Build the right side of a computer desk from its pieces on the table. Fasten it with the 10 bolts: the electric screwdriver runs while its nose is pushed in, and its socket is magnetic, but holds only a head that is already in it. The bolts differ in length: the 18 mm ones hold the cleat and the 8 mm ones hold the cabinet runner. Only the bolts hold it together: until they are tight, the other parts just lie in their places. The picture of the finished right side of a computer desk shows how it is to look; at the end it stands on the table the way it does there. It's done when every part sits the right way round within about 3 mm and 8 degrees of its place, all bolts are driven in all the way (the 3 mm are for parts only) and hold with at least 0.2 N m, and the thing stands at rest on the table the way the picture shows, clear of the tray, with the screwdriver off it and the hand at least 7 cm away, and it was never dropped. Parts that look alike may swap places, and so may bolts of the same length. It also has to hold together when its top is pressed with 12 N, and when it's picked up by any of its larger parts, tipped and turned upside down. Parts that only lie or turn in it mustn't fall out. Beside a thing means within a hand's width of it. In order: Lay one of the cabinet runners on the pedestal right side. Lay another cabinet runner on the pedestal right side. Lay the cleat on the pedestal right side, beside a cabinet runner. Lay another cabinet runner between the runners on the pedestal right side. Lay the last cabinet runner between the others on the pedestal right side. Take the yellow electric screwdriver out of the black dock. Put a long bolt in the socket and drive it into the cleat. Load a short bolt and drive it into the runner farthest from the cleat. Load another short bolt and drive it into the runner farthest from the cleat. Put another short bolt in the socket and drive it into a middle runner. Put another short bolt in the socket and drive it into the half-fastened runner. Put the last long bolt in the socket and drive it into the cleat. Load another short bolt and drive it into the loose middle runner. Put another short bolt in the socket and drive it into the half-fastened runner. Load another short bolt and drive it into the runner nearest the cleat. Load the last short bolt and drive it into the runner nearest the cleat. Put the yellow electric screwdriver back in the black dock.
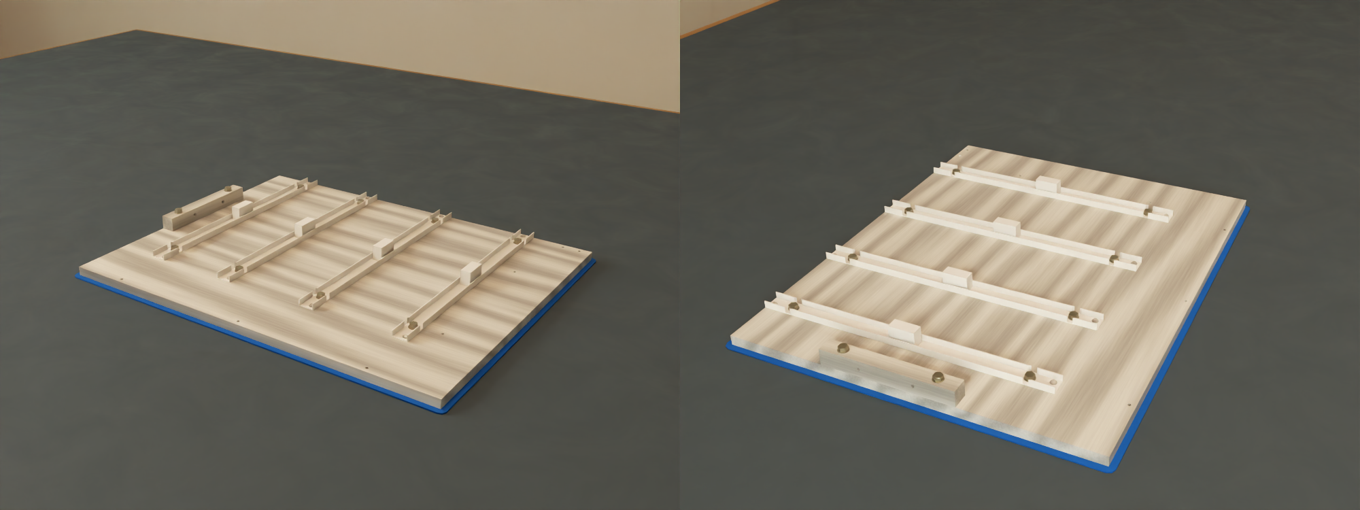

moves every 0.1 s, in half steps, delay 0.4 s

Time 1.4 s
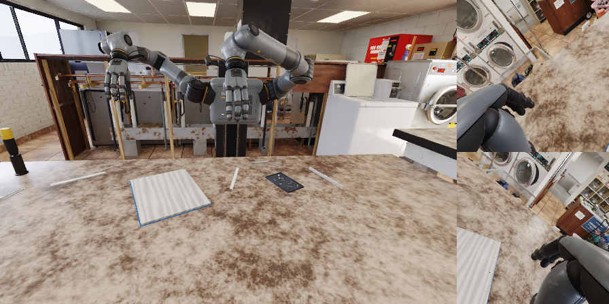C522 R397527467500600500510500400096t517487622i529606624m506607625r482607621e402495576 L502532422500600500491500600096t517513622i529394623m506393625r482393621e577502490

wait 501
Lr501507501
Lr503532498
Lr505560475
Lr504555450
Lr502530454
hold
Lr500501493
Lr500499495
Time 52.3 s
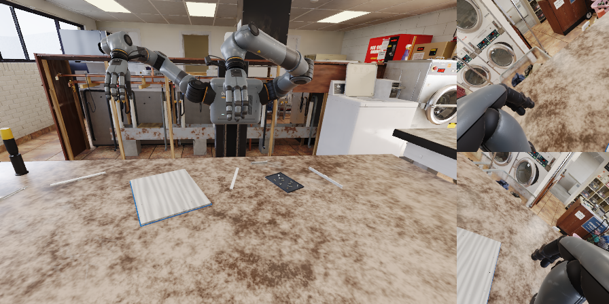C522 R397527467500600500510500400096t517487622i529606624m506607625r482607621e402495576 L502532422500600500491500600096t517513622i529394623m506393625r485431616e577502490

Lr500499496
hold
hold
hold
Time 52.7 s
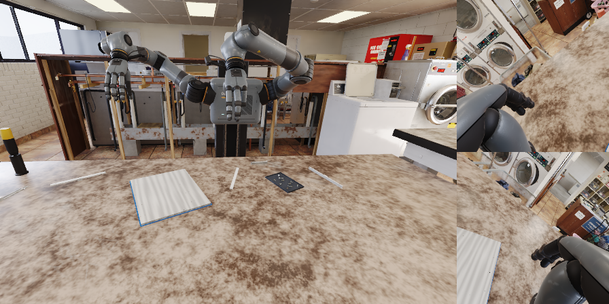C522 R397527467500600500510500400096t517487622i529606624m506607625r482607621e402495576 L502532422500600500491500600096t517513622i529394623m506393625r487461571e577502490

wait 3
L496506505502498501500
L487516514503494504500
L479530525505488504500e491498500
L472544535508482506500e488494501
L467556546511478510500e485496499
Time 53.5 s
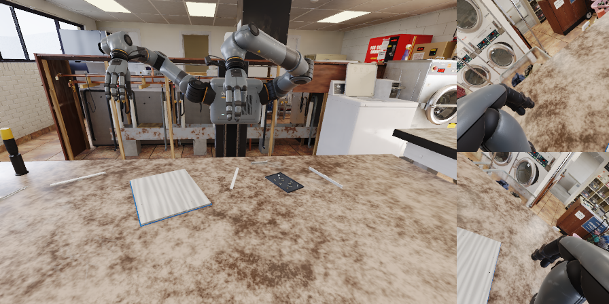C522 R397527467500600500510500400096t517487622i529606624m506607625r482607621e402495576 L502532422500600500491500600096t517513622i529394623m506393625r487460567e577502490

L467568555512472508500e481498498
L471580564513464506500e477498498
L479588570513460506500e476498499
L487594576513456504500e475498501
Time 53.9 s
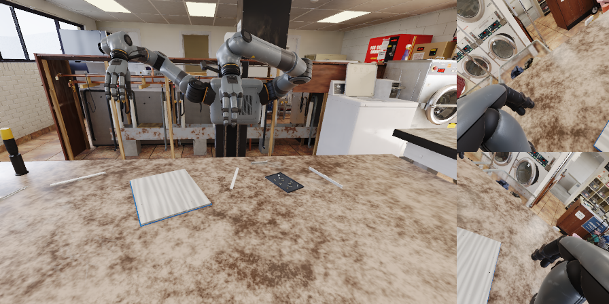C522 R397527467500600500510500400096t517487622i529606624m506607625r482607621e402495576 L497540428495600504480495598096t517513622i529394623m506393625r487460567e574502490

L502594579511450501500e473496500
L515592579509448495500e473498500
L528588576506446492500e473498500
L538582574503446490500e475498501
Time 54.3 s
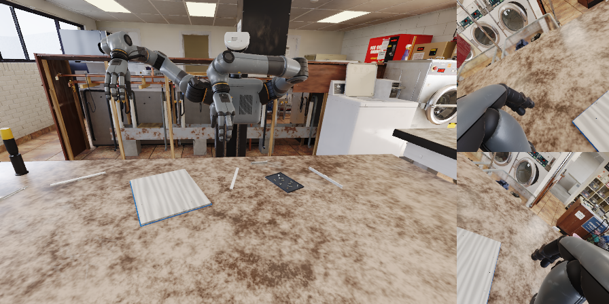C522 R397527467500600500510500400096t517487622i529606624m506607625r482607621e402495576 L491559443488599511454485588096t517513622i529394623m506393625r487460567e569501489

L545570567497448488500e478498500
L551560560496452485500e479500501
L551548551496458485500e481498502
L548538543494464486500
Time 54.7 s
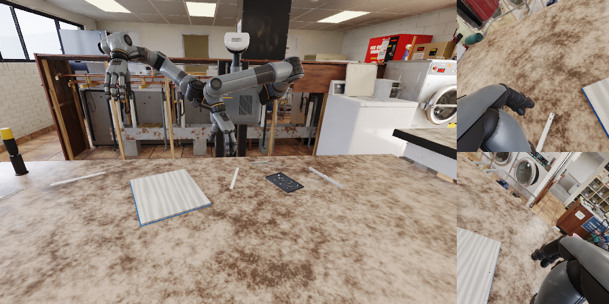C522 R397527467500600500510500400096t517487622i529606624m506607625r482607621e402495576 L495579460487599511423483562096t517513622i529394623m506393625r487460567e563501489

L539526534493472488500e486500502
L528518525496480489500
L516510512498488495500
L507504503499496497500
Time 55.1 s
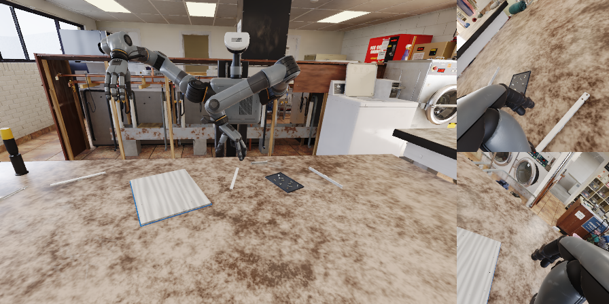C522 R397527467500600500510500400096t517487622i529606624m506607625r482607621e402495576 L506592473494600504405494532096t517513622i529394623m506393625r487460567e560500490

L502500501
hold
hold
L500500500
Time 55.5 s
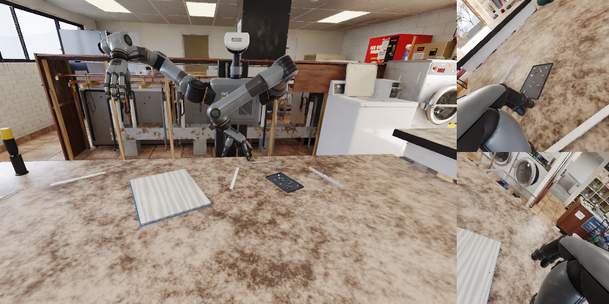C522 R397527467500600500510500400096t517487622i529606624m506607625r482607621e402495576 L512595477500600500402500519096t517513622i529394623m506393625r487460567e559501490

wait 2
Lt500497501i500502501m500503500
Lt500492502i499508501m500508500
Lt500488502i499511501m500512500
Lt500490501i499512500m500512500
Lt500489500i499511500m500512500
Lt500491499i499512500m500512500
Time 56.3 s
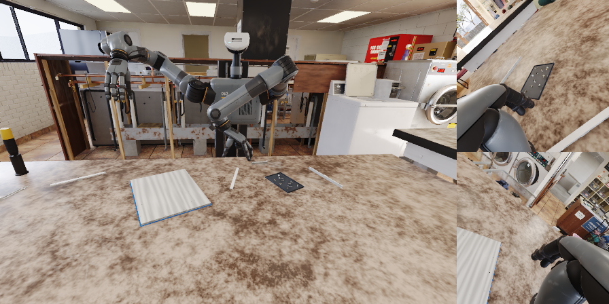C522 R397527467500600500510500400096t517487622i529606624m506607625r482607621e402495576 L512595477501600500402501519096t517511622i529396624m506395625r487460567e558501490

Lt500490500i499512500m500512500
Lt500489500i499512500m500512500
Lt500489500i499512500m500512500
Lt500490500i499511500m500512500
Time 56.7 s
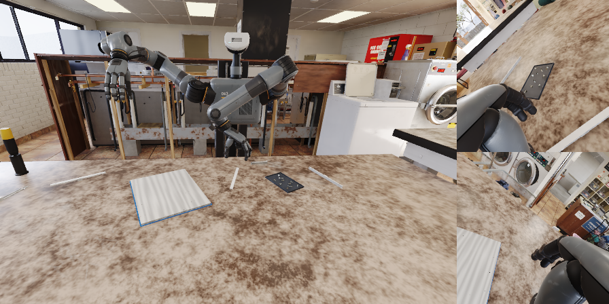C522 R397527467500600500510500400096t517487622i529606624m506607625r482607621e402495576 L512595477501600500402501519069t517497624i527412625m506411625r487460567e558501490

Lt500491500i499506500m500505500
Lt500501500i500501500
Lt500491498i500506498m500506498r500500499
Lt501480495i499512497m500512496r500500497
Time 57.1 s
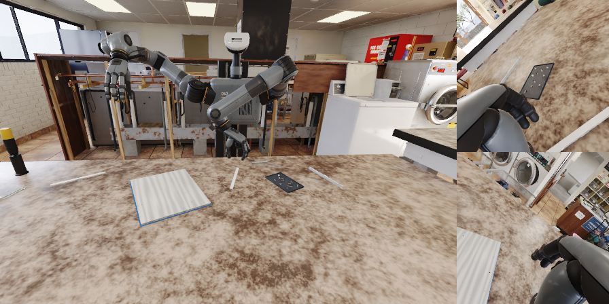C522 R397527467500600500510500400096t517487622i529606624m506607625r482607621e402495576 L512595477501600500402501519041t517484624i526427625m506426625r487460567e558501490

Lt503469490i499516495m500516494
Lt502479493i499509498m500509497r500500497
Lt499514504i501489503m500491504r500500502
Lm500487505r500500503
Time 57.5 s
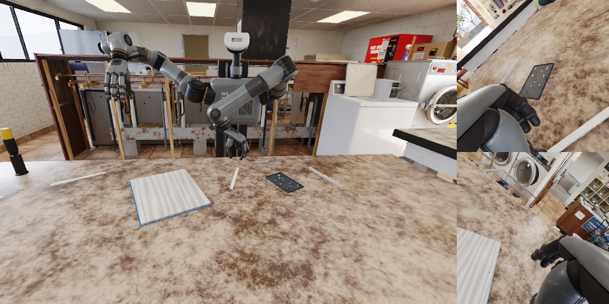C522 R397527467500600500510500400096t517487622i529606624m506607625r482607621e402495576 L512595477501600500402501519025t517476623i525434624m506433624r487460566e558501490

hold
hold
hold
L502502501
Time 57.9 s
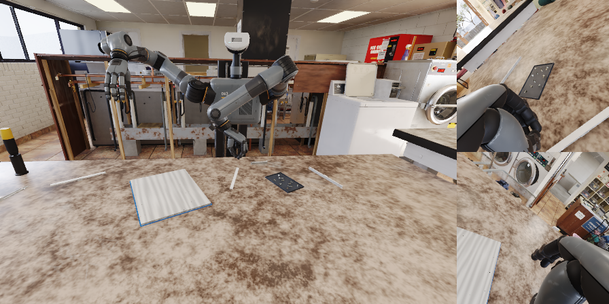C522 R397527467500600500510500400096t517487622i529606624m506607625r482607621e402495576 L512595477501600500402501519000t518458618i525441622m506442621r487460564e558501490

L502506501
L500512500
L501518498
L501534498
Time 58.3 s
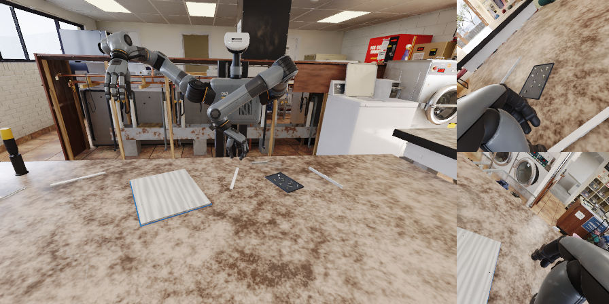C522 R397527467500600500510500400096t517487622i529606624m506607625r482607621e402495576 L512595477501600500402501519026t517474623i525432625m506432624r487460566e558501490

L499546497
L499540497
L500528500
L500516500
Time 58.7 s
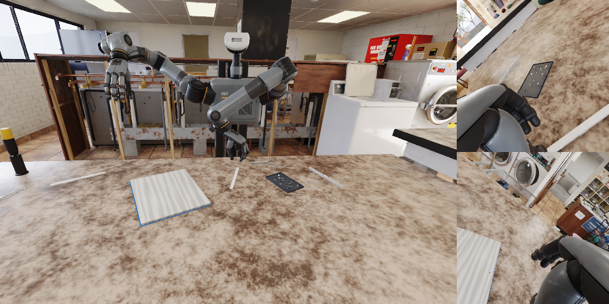C522 R397527467500600500510500400096t517487622i529606624m506607625r482607621e402495576 L512599477501600500402501519027t517475623i525432625m506432624r487460566e557504489

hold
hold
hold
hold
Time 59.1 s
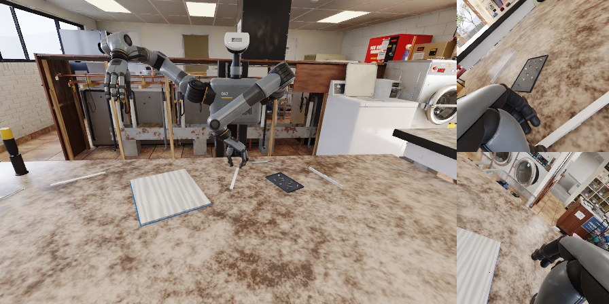C522 R397527467500600500510500400096t517487622i529606624m506607625r482607621e402495576 L512607477501600500402501519027t517475623i525432625m506432624r487460566e555508488

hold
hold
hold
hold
